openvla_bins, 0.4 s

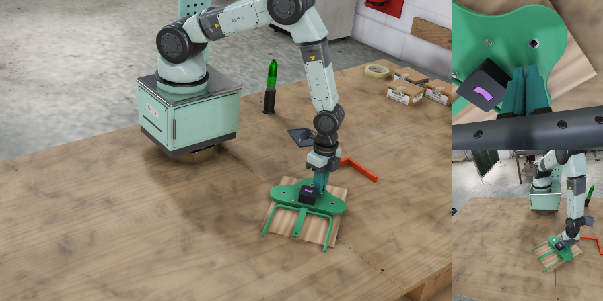R 270 107 1651, -3 87 49, 74 -31 60, 6. Camera 1736, 5 -85 -52

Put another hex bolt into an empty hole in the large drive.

127 129 129 128 128 128 0
